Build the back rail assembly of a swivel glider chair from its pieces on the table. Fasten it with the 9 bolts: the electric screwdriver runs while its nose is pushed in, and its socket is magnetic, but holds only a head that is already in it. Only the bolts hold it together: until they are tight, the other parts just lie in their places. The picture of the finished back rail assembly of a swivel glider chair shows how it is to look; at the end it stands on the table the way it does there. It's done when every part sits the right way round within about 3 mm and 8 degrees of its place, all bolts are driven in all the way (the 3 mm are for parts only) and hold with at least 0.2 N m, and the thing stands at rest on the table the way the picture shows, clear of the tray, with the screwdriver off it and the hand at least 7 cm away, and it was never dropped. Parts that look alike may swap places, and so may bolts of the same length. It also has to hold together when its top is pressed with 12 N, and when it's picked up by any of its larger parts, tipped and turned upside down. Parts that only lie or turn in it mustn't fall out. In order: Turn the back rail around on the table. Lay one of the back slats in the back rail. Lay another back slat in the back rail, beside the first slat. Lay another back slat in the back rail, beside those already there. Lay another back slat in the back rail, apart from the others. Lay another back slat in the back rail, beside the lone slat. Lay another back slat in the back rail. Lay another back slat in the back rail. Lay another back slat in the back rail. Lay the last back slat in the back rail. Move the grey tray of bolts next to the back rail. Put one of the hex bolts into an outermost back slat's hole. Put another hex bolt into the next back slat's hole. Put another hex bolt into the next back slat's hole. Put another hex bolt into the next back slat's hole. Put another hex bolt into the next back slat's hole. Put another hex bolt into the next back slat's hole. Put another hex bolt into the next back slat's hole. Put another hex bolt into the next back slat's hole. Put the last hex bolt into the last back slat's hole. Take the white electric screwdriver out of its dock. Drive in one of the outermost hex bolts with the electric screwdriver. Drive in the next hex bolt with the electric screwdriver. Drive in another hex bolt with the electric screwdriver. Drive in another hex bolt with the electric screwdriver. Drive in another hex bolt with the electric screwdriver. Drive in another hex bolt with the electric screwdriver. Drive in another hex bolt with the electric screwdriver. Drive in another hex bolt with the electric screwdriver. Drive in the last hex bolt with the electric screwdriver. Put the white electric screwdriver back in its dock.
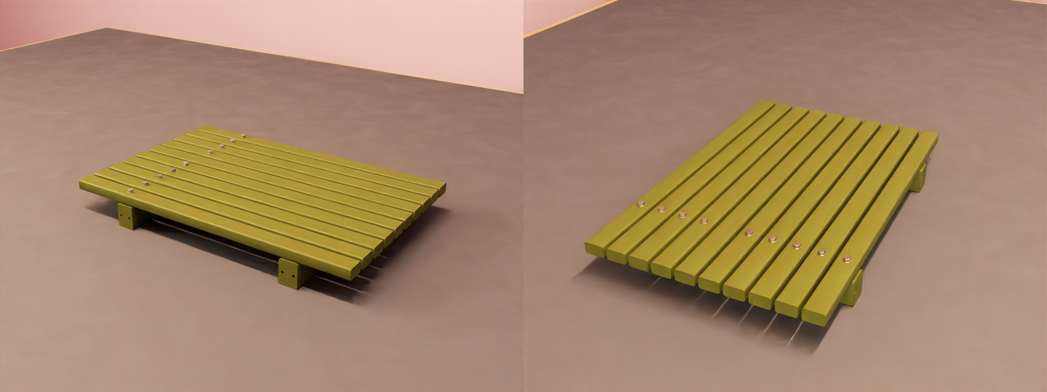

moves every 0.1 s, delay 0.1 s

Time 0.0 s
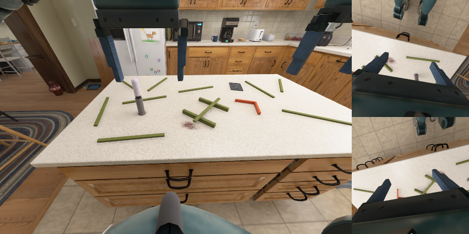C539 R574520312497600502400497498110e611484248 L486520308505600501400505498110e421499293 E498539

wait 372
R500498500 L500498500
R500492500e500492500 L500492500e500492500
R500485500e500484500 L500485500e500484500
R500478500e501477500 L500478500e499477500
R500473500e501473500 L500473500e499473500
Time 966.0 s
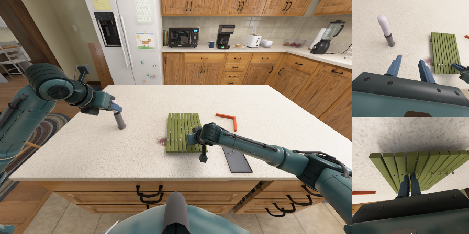C539 R519617349482580558404497473006e598576286 L439566342506577563599505485045e384568274 E500539

R500499500
R500499500
R500498500
R500497500
R501495499
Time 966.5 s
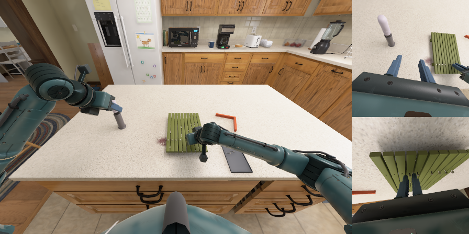C539 R519616349482580558404497473010e598576286 L439566342506577563599505485045e384568274 E500539

R501492498
R502487497
R502482497
R502477496499501501500
R504475496498503502503
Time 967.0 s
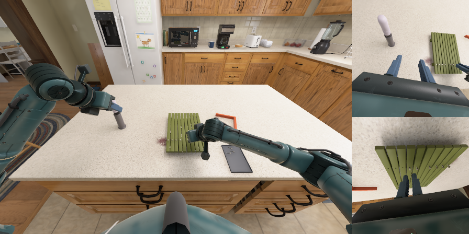C539 R520609347482580558404497473010e599574286 L439566342506577563599505485045e384568274 E500539

R507479495496506504500
R511483495493511506508
R515490494490515509500
R519495494488519511503
R520500494487521513500e511499491
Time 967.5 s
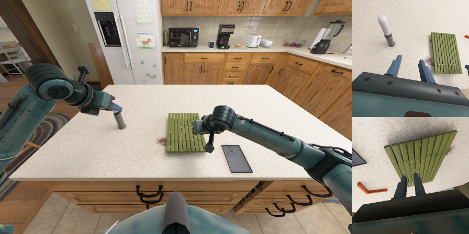C539 R525600345482584551402483493022e601571286 L439566342506577563599505485045e384568274 E500539

R520501495487522513500
R519501494487522513500
R519501494486522513500
R519503494486522514500
R519505495487521514500
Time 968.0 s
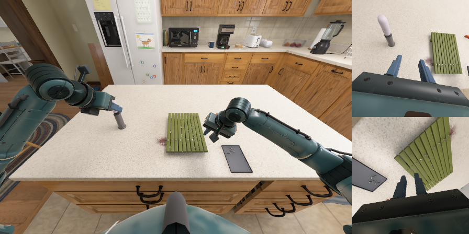C539 R536600342479590537415464538022e607572281 L439566342506577563599505485045e384568274 E500539

R519506495487521513500
R519506495486522513500
R519506495486522513500
R519506495487521513500
R519507495487521513500
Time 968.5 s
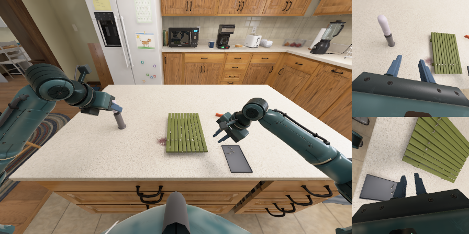C539 R547604340468591525448461576022e613573273 L439566342506577563599505485045e384568274 E500539

R518508495486522513500
R517510496486522514500
R518511496487522513500e511498481
R519511496487521513500
R519511497487521513500
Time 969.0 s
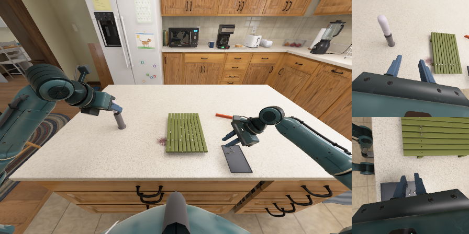C539 R558609338454587518493476597022e618574263 L439566342506577563599505485045e384568274 E500539

R518514497488520512500
R516515498490517510500
R511516498492512508500
R507517499495508505500
R503514500497505502500
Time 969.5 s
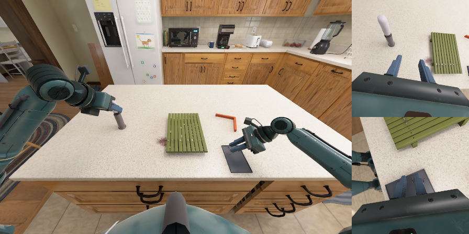C539 R566617336443580518525496597022e621575255 L439566342506577563599505485045e384568273 E500539

R501510500499502501500
R500506499
R500503500
hold
hold
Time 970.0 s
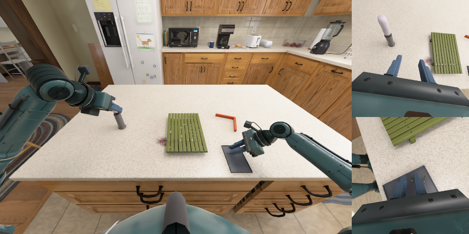C539 R567621336443580518528498596022e621576254 L439566342506577563599505485045e384568273 E500539

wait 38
R500500500500500500496
R500501500
R500502500500500500494
R500504501
R500505501
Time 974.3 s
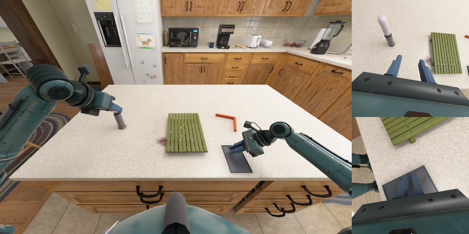C539 R567622336443580518528498596012e621576254 L439566342506577563599505485045e384568273 E500539

R500506501500499500500
R500506500
R499505500
R499505500500500500503
R500505501
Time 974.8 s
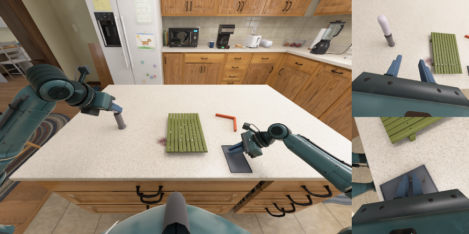C539 R567624337442580518527498596012e620578254 L439566342506577563599505485045e384568273 E500539

R500505500500500500496
R500504500
R500504500
R500504500
R500503500
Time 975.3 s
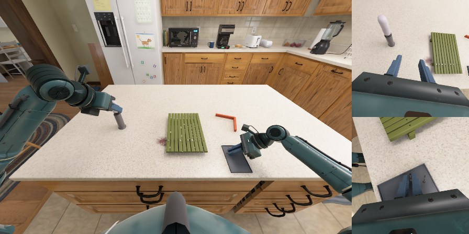C539 R567627337442580518527498596010e619579254 L439566342506577563599505485045e384568273 E500539

R500500500
hold
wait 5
R500500500500500500497
hold
R500500500500500500497
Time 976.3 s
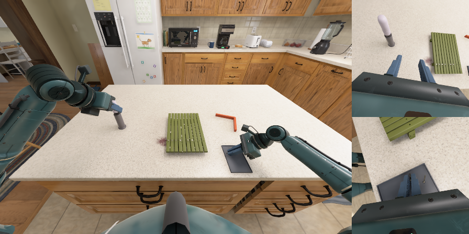C539 R567627337442580518527498596006e619579254 L439566342506577563599505485045e384568273 E500539

hold
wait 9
R500497500
R500493500
R500486500501499499500
R499481500502498499500
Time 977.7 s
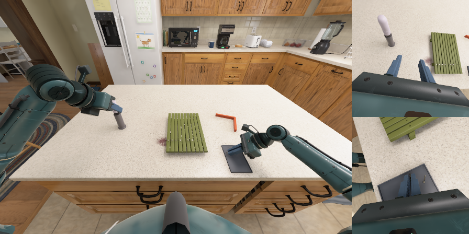C539 R567626337442580518527498596006e620578254 L439566342506577563599505485045e384568273 E500539

R496478500503495497500
R493477501505492495500
R490480503508487492500
R487485503511483489500
R484488504512480488500
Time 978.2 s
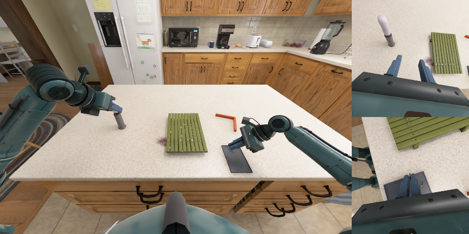C539 R564615337447583518514488598006e620575257 L439566342506577563599505485045e384568274 E500539

R484489504513479488500
R484491505513479488500
R484492506513479487500
R483493506513479487500
R483494505513479487500
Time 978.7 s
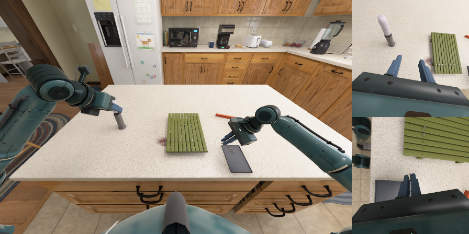C539 R554609340460589520472467590006e616574266 L439566342506577563599505485045e384568274 E500539

R484495505513479487500
R484495506514479488500
R484495506514479488500
R483496506513479487500
R483497506513480487500
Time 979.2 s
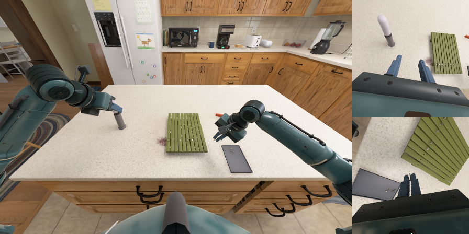C539 R545605343472591530432459561006e611574274 L439566342506577563599505485045e384568274 E500539

R482498506513479487500
R483498506513479488500
R482499506513479488500
R482500506513479487500
R482501507513480487500
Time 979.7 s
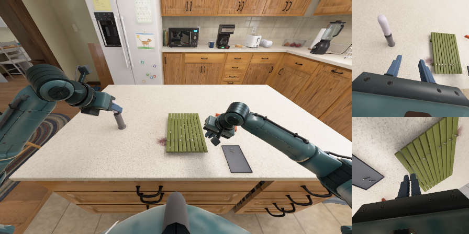C539 R535604345480588542407469520006e606573280 L439566342506577563599505485045e384568274 E500539

R483502507513480488500
R484504506513481489500e496497506
R487507505511484490500
R489512504508487492500
R492515502504492496500
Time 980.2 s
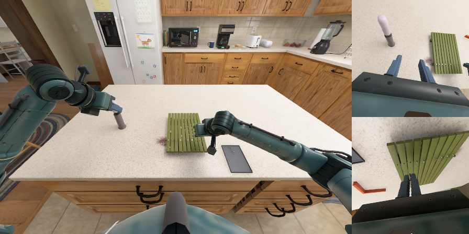C539 R526606348481581555402491481006e603573284 L439566342506577563599505485045e384568274 E500539

R496516501502496498500
R499513500
R500509500
R500505500500500500500
hold
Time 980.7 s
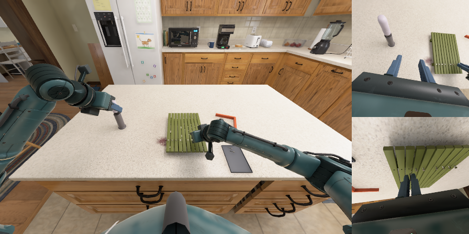C539 R524613349481580557404496473006e602575283 L439566342506577563599505485045e384568274 E500539

hold
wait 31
R501501500
R501503500500500499500
R501504500
R500503500500500499500
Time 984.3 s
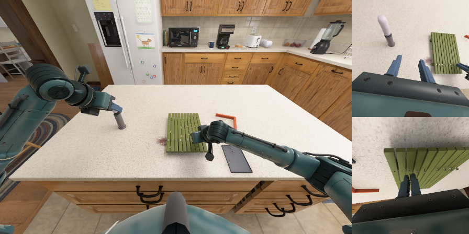C539 R524615349481580557404497472006e602576283 L439566342506577563599505485045e384568274 E500539

R500502500
R500502500
R500503500
hold
R500502500
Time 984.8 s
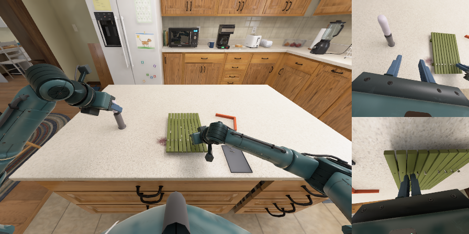C539 R524616349482580557404498472006e601576283 L439566342506577563599505485045e384568274 E500539

hold
hold
R500501500
hold
R500501500
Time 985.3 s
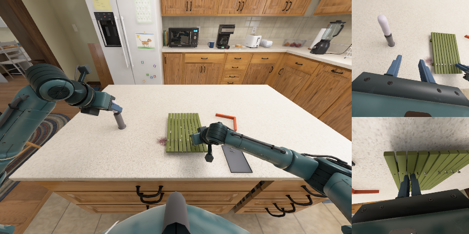C539 R524617349482580557404498472006e601576282 L439566342506577563599505485045e384568274 E500539

R500501500
hold
R500501500
hold
hold
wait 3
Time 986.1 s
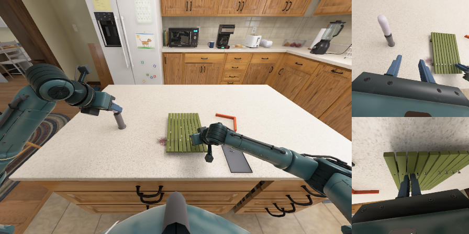C539 R524617349482580557404498472006e601577282 L439566342506577563599505485045e384568274 E500539

hold
R500501500
hold
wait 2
R500501500
hold
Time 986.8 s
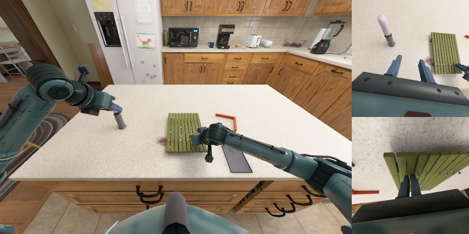C539 R524617349482580557404498473006e601577282 L439566342506577563599505485045e384568274 E500539

hold
hold
R500500500
R500501500
hold
hold
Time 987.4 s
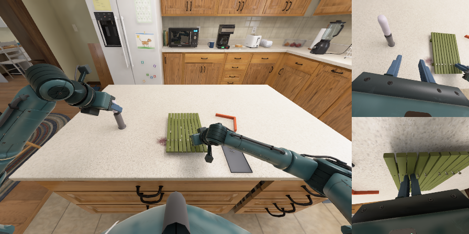C539 R524618349482580557404498472006e601577282 L439566342506577563599505485045e384568274 E500539

hold
Re494517491
hold
hold
hold
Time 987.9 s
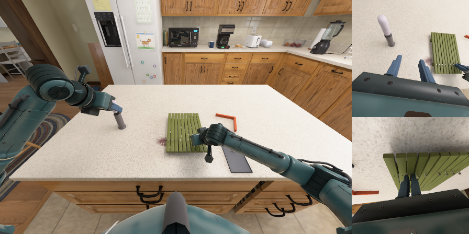C539 R524618349482580557404498472006e600581280 L439566342506577563599505485045e384568274 E500539

hold
hold
hold
R500499500
hold
R500499500
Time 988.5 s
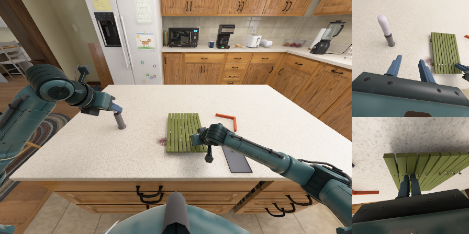C539 R524618349482580557404498472006e600581280 L439566342506577563599505485045e384568274 E500539

R500499500500500500504
hold
R499499500
R500498500
hold
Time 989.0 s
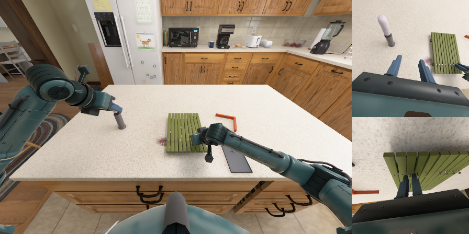C539 R524617349482580557404498473010e600581280 L439566342506577563599505485045e384568274 E500539

R501497499
R500494499
R500488498
R500484497
R502479496
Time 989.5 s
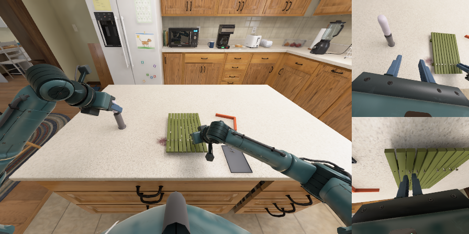C539 R524613348482580557404498472010e600580281 L439566342506577563599505485045e384568273 E500539

R503476496499502501505
R505477496497505503500
R508481495495508506505
R512487495492512509500
R515492495489516512504
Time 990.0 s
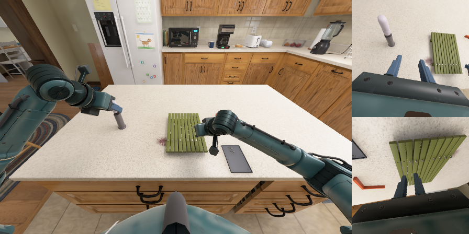C539 R528601345481582554402488484018e602577282 L439566342506577563599505485045e384568274 E500539

R518496496487519514500
R519499496487520515500e510499491
R518501496487520515500
R518501496487521514500
R518501496486521514500
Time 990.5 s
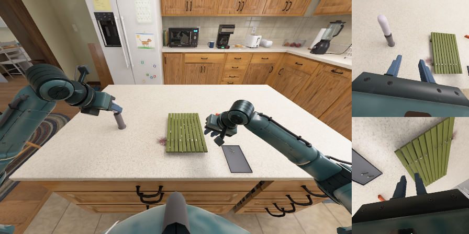C539 R537600344476587542409465521022e606577278 L439566342506577563599505485045e384568274 E500539

R518502496486521514500
R518503496487521513500
R518504496487522513500
R518505497488522513500
R518505497488522513500
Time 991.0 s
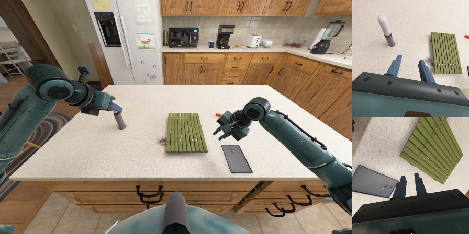C539 R547601342468589531437455563022e610578272 L439566342506577563599505485045e384568274 E500539

R518506496487522513500
R517506496487522513500
R518507497488522512500
R519508497488522512500
R519510497487522512500
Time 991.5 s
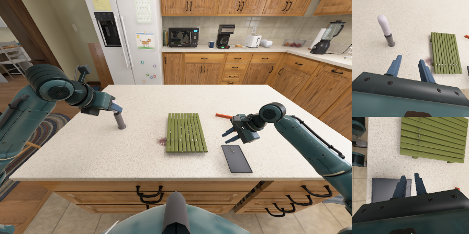C539 R558605341458587526480463591022e614580264 L439566342506577563599505485045e384568274 E500539

R518511497487522512500e508500484
R518511497488523512500
R518512497488523512500
R516514498489520511500
R514517500491517509500
